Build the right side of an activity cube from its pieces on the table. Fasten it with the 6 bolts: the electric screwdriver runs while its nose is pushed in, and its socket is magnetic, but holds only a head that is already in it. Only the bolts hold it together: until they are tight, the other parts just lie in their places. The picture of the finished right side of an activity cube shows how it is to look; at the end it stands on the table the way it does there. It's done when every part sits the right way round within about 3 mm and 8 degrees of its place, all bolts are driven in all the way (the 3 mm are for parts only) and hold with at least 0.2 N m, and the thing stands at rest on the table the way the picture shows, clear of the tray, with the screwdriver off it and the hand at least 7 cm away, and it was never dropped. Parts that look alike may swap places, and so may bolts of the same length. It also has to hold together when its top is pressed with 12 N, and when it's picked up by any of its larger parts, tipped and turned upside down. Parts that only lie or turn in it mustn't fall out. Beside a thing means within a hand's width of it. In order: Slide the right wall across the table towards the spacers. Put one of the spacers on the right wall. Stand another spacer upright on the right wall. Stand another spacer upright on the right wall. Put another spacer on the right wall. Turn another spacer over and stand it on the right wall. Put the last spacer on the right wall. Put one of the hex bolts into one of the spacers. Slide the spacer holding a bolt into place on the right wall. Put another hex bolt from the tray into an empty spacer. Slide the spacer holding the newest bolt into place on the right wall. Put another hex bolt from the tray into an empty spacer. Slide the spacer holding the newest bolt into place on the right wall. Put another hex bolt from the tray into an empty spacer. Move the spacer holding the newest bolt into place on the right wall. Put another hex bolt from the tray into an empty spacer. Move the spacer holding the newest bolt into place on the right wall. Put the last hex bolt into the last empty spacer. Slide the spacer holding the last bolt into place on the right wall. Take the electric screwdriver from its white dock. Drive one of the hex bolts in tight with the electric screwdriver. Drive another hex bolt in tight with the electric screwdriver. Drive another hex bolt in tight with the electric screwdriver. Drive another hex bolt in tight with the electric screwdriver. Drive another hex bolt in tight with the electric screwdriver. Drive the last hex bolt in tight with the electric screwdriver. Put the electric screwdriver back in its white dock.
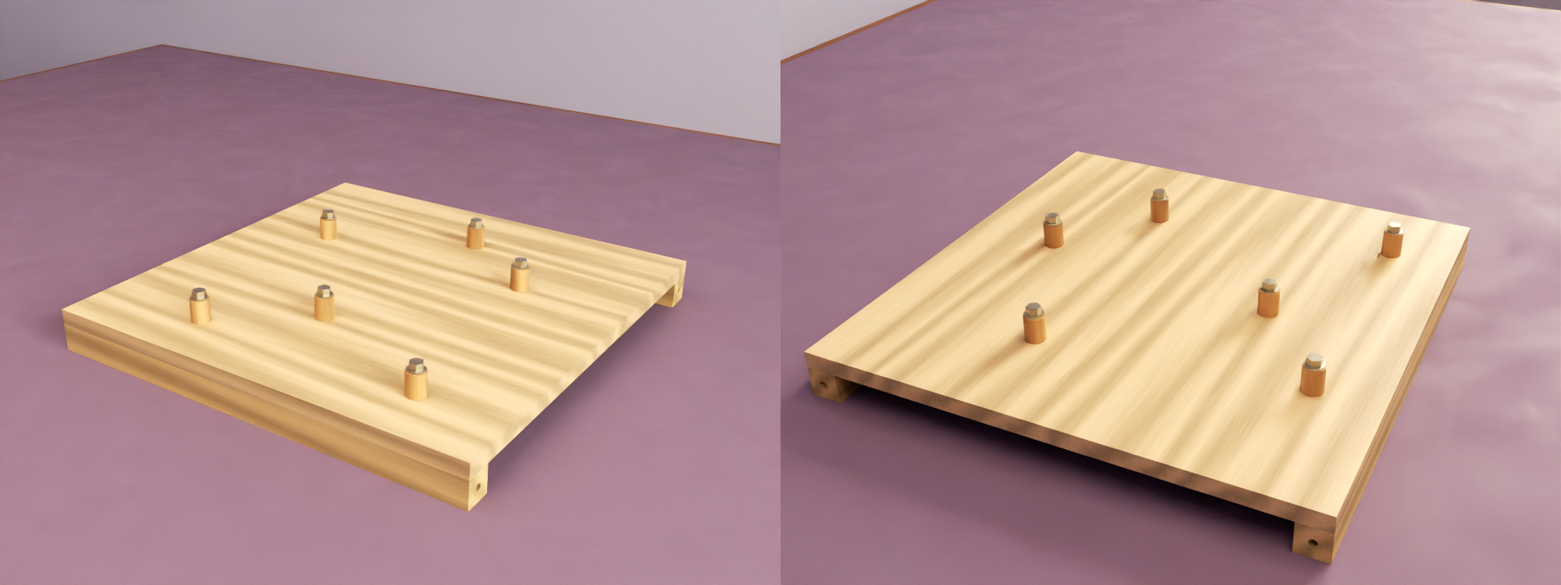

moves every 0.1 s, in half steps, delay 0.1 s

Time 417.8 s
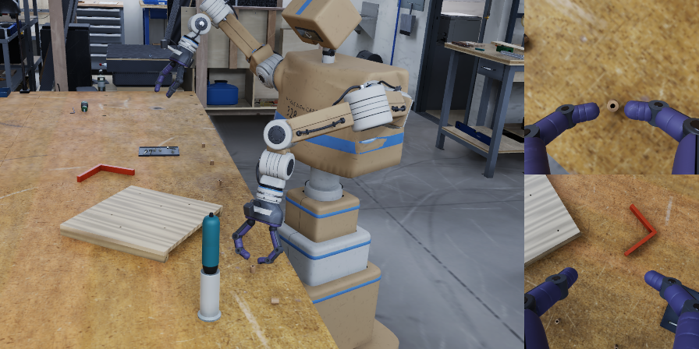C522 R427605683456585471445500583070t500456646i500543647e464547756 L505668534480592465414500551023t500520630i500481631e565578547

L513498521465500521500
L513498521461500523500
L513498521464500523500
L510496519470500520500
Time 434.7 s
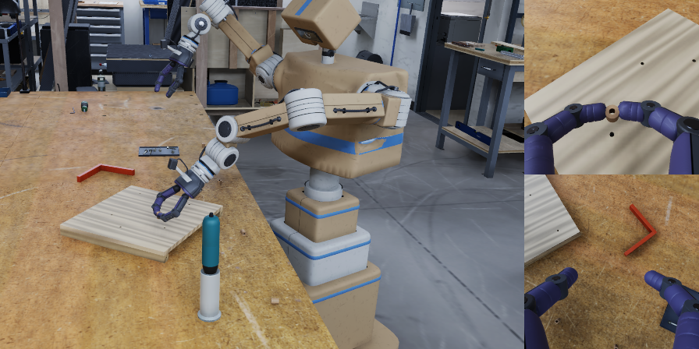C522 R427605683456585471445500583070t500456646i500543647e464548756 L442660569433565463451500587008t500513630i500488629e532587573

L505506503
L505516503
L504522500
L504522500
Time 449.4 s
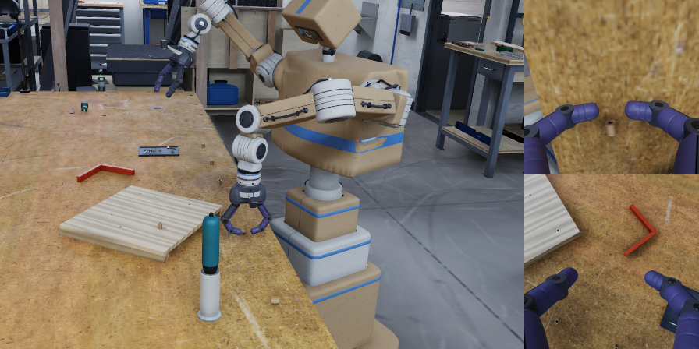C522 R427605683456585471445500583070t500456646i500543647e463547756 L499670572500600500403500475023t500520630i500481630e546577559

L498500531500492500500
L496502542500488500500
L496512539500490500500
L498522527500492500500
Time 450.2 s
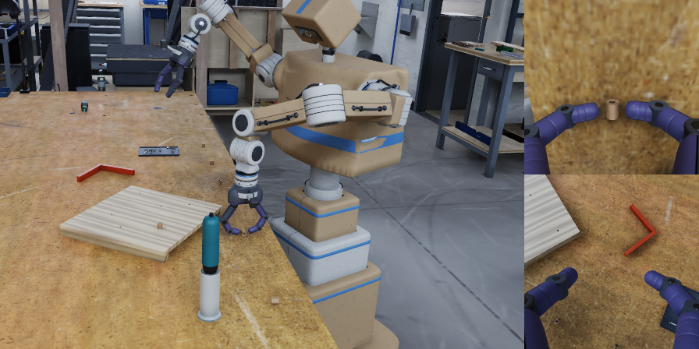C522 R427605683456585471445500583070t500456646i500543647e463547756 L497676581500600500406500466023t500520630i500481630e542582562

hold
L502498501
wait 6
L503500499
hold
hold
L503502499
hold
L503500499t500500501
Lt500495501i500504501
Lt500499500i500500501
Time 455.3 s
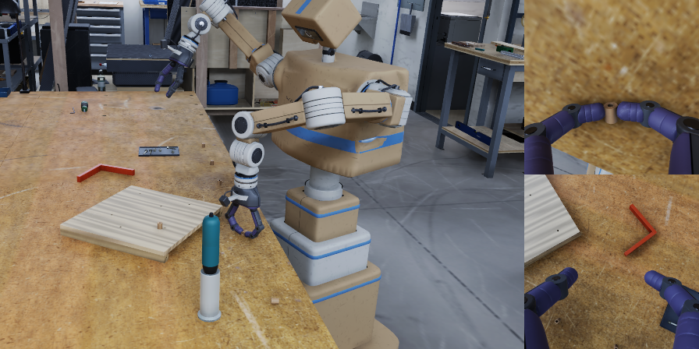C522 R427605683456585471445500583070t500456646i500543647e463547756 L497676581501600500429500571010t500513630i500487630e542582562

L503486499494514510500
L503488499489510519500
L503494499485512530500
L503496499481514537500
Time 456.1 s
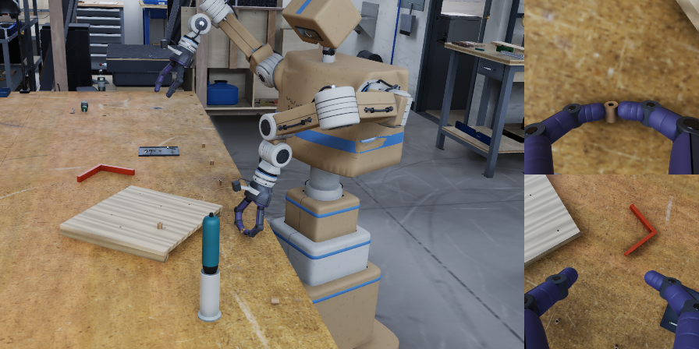C522 R427605683456585471445500583070t500456646i500543647e463546756 L497674580462591481448496586010t500513630i500487630e548581556

L502496501477512531500
L504504500482508522500t500499499
L502500501489504515500
L504506500494502506500
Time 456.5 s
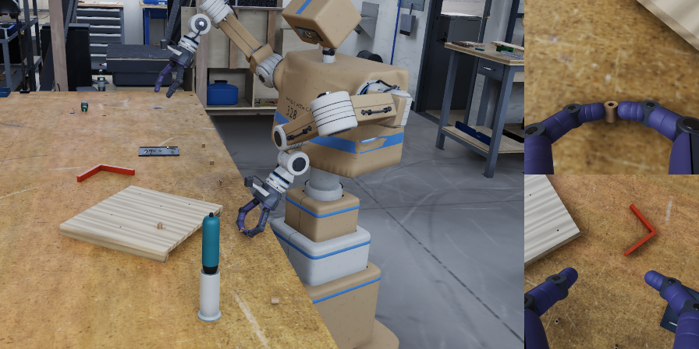C522 R427605683456585471445500583070t500456646i500543647e463547756 L497674580444578473455500590010t500513630i500487630e546586557

L504504500
L506502501
L507502504
L509502505
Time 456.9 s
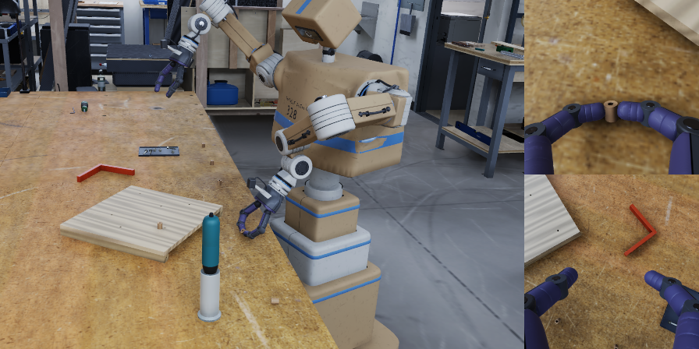C522 R427605683456585471445500583070t500456646i500543647e463547756 L497675580443577472456500590010t500513630i500487630e546587558

L509500505e495498504
L510500503
L510498503
L508500502i500501500
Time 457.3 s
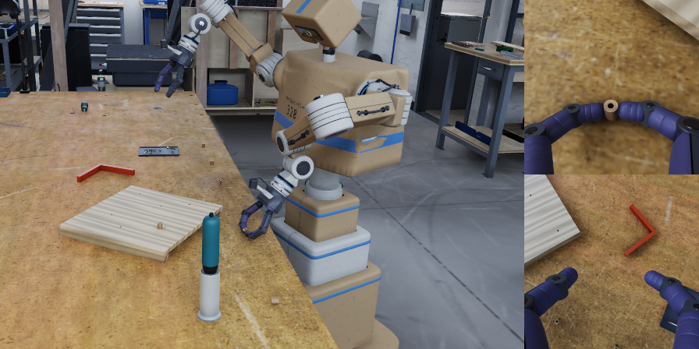C522 R427605683456585471445500583070t500456646i500543647e463547756 L498675581443577472456500590010t500513630i500487630e545586558

Lt500501500i500499500
L503498502t500503500i500498500
Lt500504500i500496500
hold
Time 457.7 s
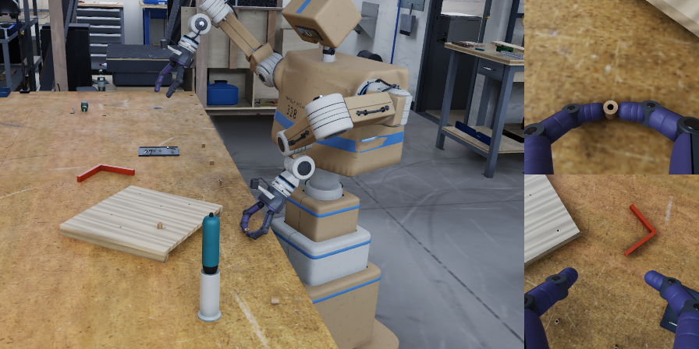C522 R427605683456585471445500583070t500456646i500543647e463547756 L499675581443577472456500590012t500515629i500486630e544587559

hold
Lt500502501i500498500
hold
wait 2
L503498499499500506500t500502501
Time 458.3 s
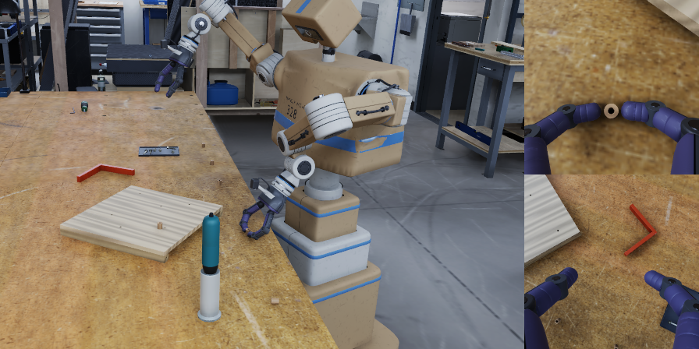C522 R427605683456585471445500583070t500456646i500543647e463547756 L499675581443577472456500590018t500517629i500482630e544587559

L503496499494500515500
L503496499491500520500i500501500e466522531
L500496500490500522500
L497496501490500517500
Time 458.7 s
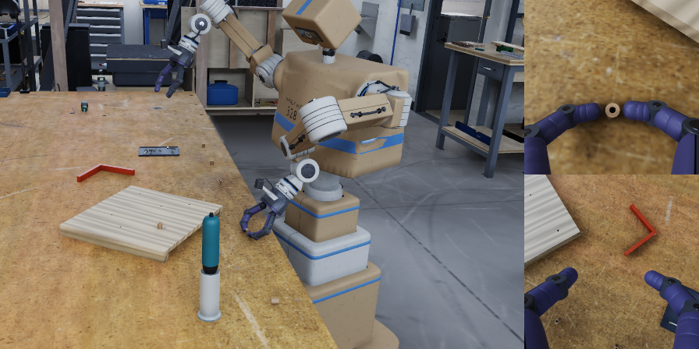C522 R427605683456585471445500583070t500456646i500543647e464549756 L499675581434569468456499590020t500519630i500483630e539591564

hold
Lt500499500i500499501
L503496499499498502500
Le502494501
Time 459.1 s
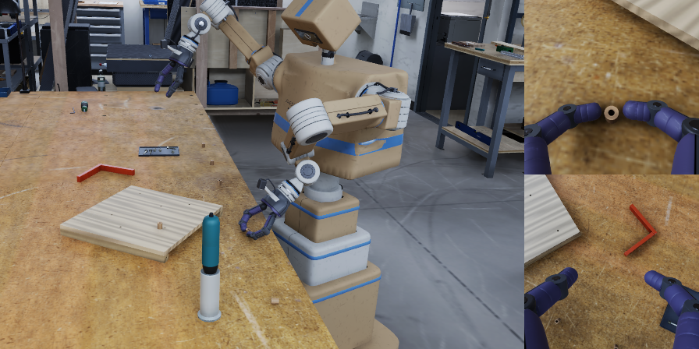C522 R427605683456585471445500583070t500456646i500543647e464548756 L498675581432565467456500590019t500518630i500482631e534592569

hold
hold
hold
hold
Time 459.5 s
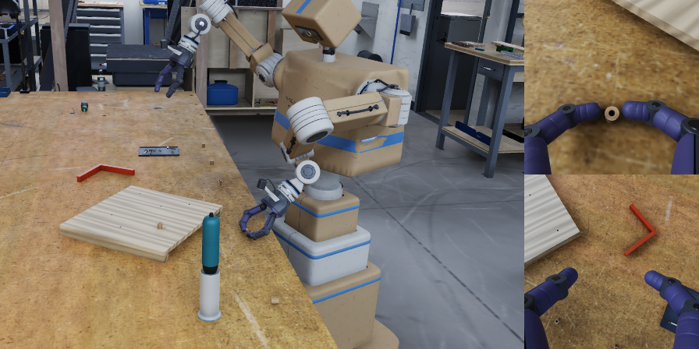C522 R427605683456585471445500583070t500456646i500543647e463547756 L498675581432565466456500590019t500518630i500482631e535592569

hold
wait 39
L506498501503498495500
L506498501507494488500
L507496504509494484500
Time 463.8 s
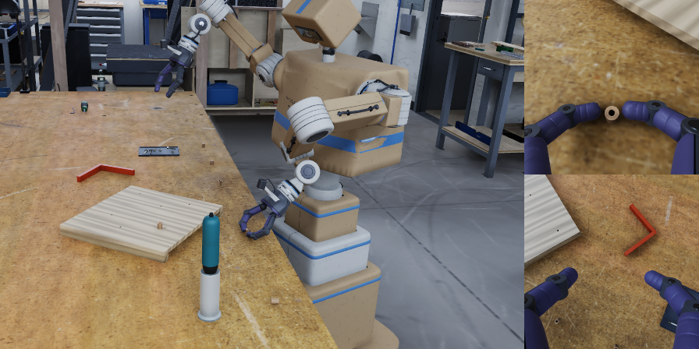C522 R427605683456585471445500583070t500456646i500543647e463547756 L498675580434567466454500589019t500518630i500482631e537590566

L506494506510494483500
hold
hold
L503498502501500498500
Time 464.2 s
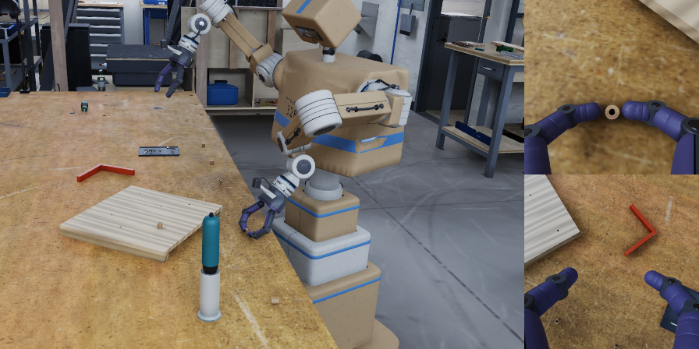C522 R427605683456585471445500583070t500456646i500543647e463547756 L499675581441574468451500587019t500518630i500482631e539586564

Lt500497500i500504500
Lt500498499i500503498
L504496500t500497498i500506497
Lt500497499
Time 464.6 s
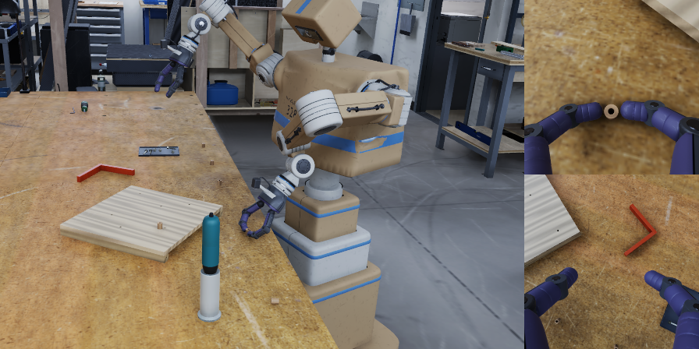C522 R427605683456585471445500583070t500456646i500543647e463547756 L499675581442575468451500587014t500516629i500485630e539586564

hold
Li500502500
Li500503500
Lt500498499
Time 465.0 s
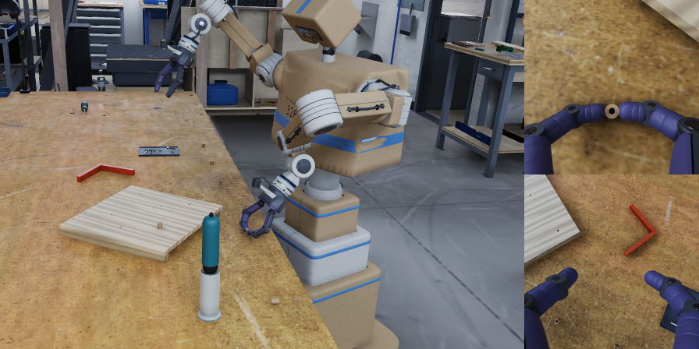C522 R427605683456585471445500583070t500456646i500543647e463547756 L499675581442575468451500587010t500514629i500487629e540586564

Li500504499
Lt500497499
hold
hold
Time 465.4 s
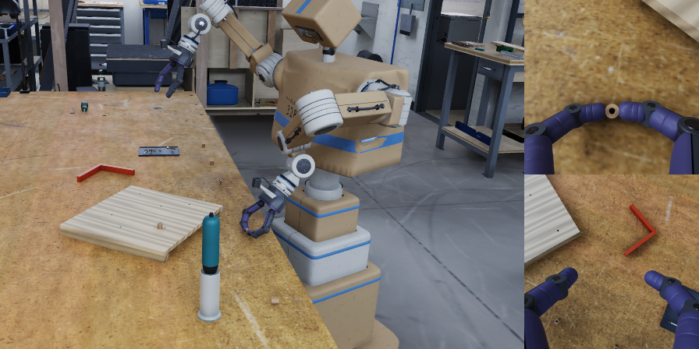C522 R427605683456585471445500583070t500456646i500543647e463547756 L499675581442575468451500587009t500513629i500488629e540586564

hold
Li500504498
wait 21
L502492501
L502484501
L503472502
L502460501
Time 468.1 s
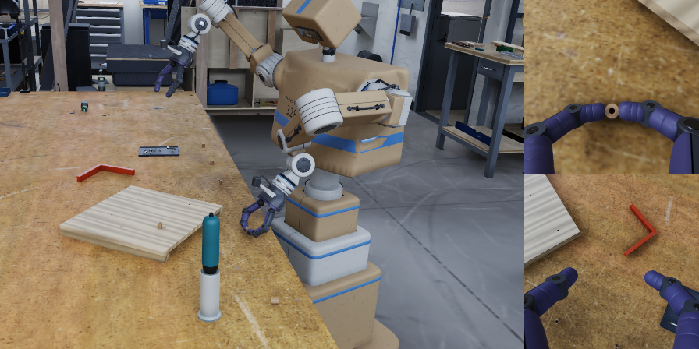C522 R427605683456585471445500583070t500456646i500543647e463547756 L499673581442575468452500587009t500513629i500488629e540583564

L497444505500502500500
L488438509e508438509
L472448521500506500500
L455468534500512500500
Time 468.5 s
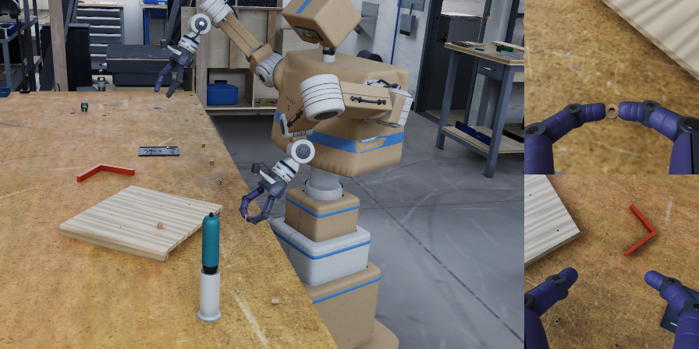C522 R427605683456585471445500583070t500456646i500543647e463547756 L497662582441575469453500588009t500513629i500488629e541573566

L437484544501516498500
L429494551501518498500
L424496555500520500500e480512518
L424496555499520502500
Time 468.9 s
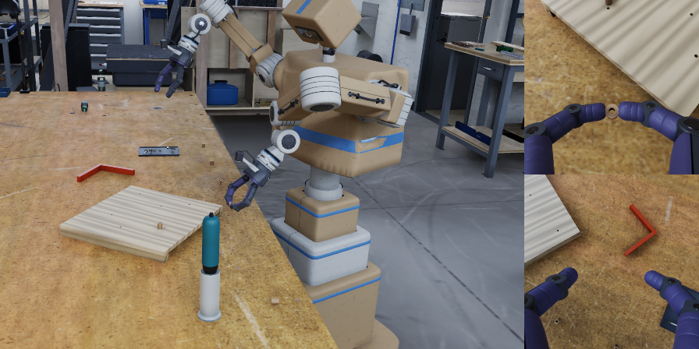C522 R427605683456585471445500583070t500456646i500543647e463547756 L483660592439576476463500593009t500513629i500488629e537574569

L424498555501520503500
L425500553502520501500i500505498
L430496549501520503500
L441496542501518503500
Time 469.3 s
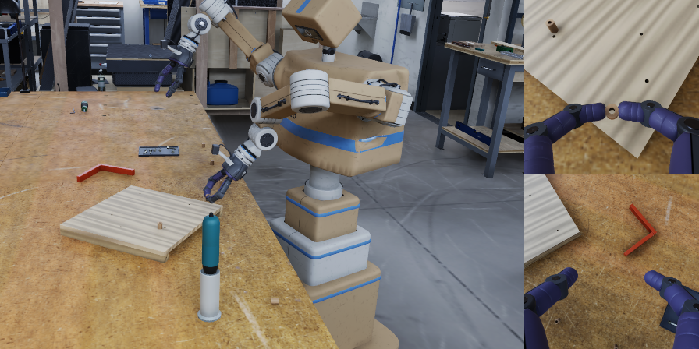C522 R427605683456585471445500583070t500456646i500543647e463547756 L466659603437576484476500597009t500513629i500488629e532577575

L457496530501512503500
L476496518501508503500
L491498508
hold
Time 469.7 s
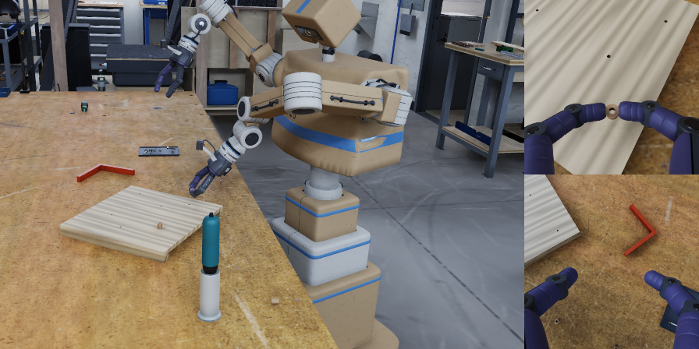C522 R427605683456585471445500583070t500456646i500543647e463547756 L458659609435575489484500599008t500513629i500488629e530578578

L503498499
hold
hold
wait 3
B500502498
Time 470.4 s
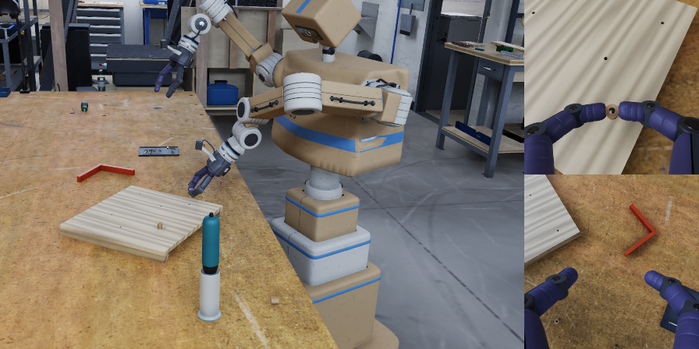C522 R427605683456585471445500583070t500456646i500543647e463547756 L458659609434575490484500599008t500513629i500488629e530578578

B502511486
B506524468
B509535453
B510540447
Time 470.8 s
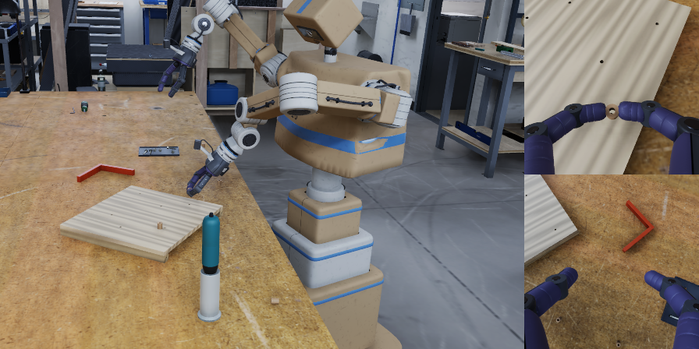C522 R431605685454585474452500587070t500456646i500543647e473546754 L456659609434575495492500600008t500513629i500488629e526578572

B509536452
B506526465
hold
hold
